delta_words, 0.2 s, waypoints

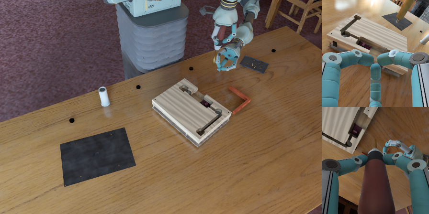R 256 645 903, -1 100 1, 70 0 71, 26, tips 0 -23 145, 20 11 146, -16 8 144. L 296 838 936, -58 30 -76, -65 -73 21, 8, tips 0 12 132, 10 -6 132, -10 -6 132. Base. Camera 1002, 1 77 64, 100 -1 0

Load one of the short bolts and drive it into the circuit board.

R left 5 down 11 near 7 cw 2 close 15t501527485i470477475m519488487 L right 25 down 9 away 15 tipaway 12 ccw 3 tipleft 4 open 1t500500500i500500500m500500500 B500500500
